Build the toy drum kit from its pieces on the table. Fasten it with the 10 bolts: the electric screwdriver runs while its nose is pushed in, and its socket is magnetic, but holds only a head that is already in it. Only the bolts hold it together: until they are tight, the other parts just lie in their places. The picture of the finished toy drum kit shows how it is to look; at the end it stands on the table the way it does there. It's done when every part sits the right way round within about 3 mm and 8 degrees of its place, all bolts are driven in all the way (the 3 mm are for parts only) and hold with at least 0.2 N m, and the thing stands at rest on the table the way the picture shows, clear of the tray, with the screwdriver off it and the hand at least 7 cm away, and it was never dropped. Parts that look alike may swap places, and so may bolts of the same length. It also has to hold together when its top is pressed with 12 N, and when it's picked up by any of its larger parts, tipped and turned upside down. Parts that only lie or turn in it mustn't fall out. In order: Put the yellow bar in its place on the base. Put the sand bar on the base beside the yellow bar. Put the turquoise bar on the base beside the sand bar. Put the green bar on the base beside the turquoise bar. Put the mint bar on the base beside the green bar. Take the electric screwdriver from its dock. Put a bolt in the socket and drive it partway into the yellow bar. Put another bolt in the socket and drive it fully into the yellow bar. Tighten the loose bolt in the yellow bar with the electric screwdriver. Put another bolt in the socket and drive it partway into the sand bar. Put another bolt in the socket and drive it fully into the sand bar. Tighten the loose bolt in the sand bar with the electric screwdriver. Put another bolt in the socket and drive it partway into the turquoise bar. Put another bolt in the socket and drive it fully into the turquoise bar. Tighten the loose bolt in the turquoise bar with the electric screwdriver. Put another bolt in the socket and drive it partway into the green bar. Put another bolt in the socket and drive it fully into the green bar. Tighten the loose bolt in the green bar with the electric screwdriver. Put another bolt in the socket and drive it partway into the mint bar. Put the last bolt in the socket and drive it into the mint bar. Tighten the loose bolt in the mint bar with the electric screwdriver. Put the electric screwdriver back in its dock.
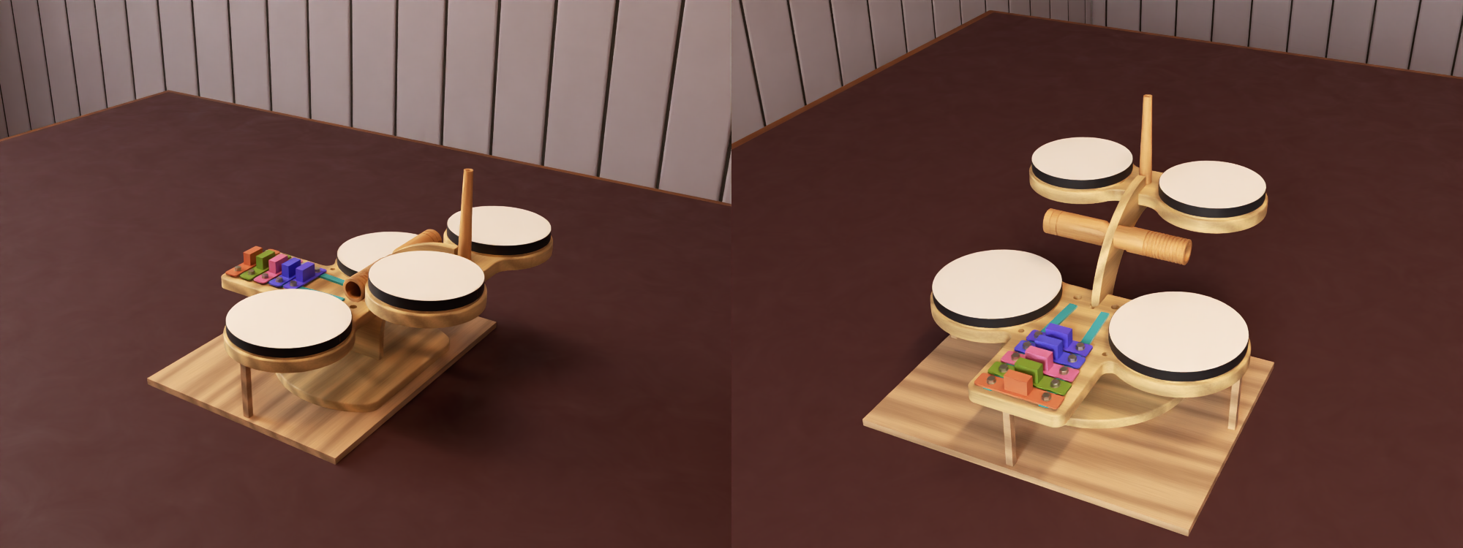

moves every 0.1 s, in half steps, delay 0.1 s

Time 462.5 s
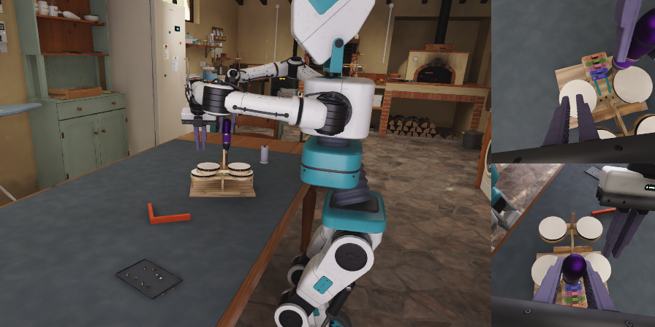C517 R483580611497578438400502507035e557514672 L458599600501592540600497504013e482535502

L476586535516486501500
L482574526513490500500
L490554513508494501500
L498536504
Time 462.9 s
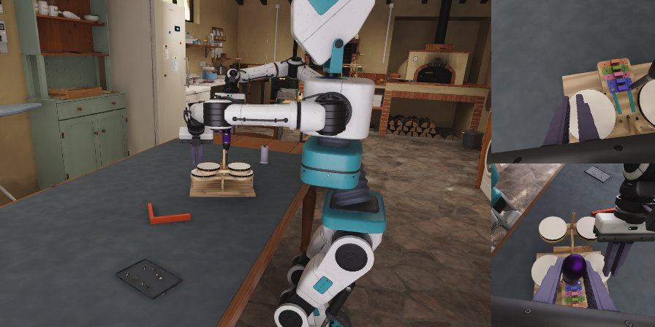C517 R483580611497578438400502507035e557514672 L454614606497588548599497512013e483545504

L502520499
L502512499502500499500
L500510497
L500512497
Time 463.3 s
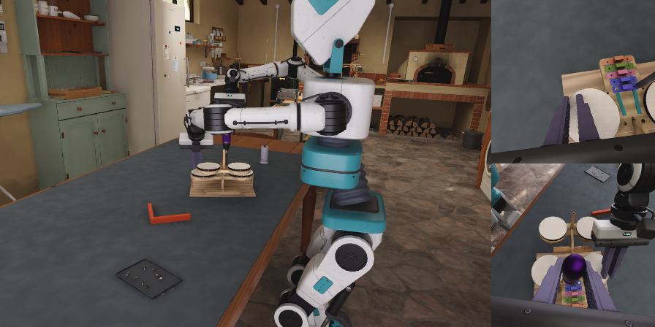C517 R483580610497578438400502507035e557514672 L454617606497587549599497512013e483547504

L502510499
L502510499
hold
hold
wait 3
